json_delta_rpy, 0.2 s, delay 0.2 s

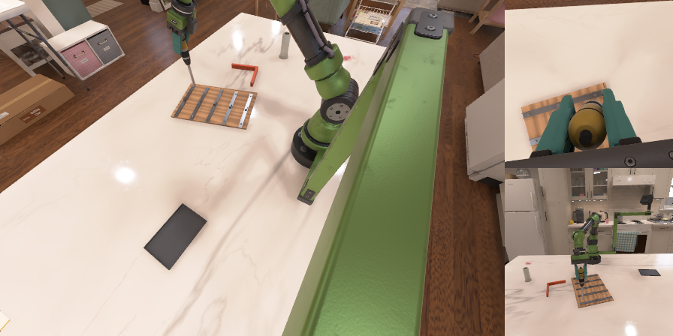R 585 -58 181, 40 8 -91, 17 -99 -1, 33. Camera 12 442 530, 24 -44 -87, -88 -48 0

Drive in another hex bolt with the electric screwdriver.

{"arm": {"position": {"x": 6.1, "y": 0.9, "z": -4.9}, "grip": 0.24}}
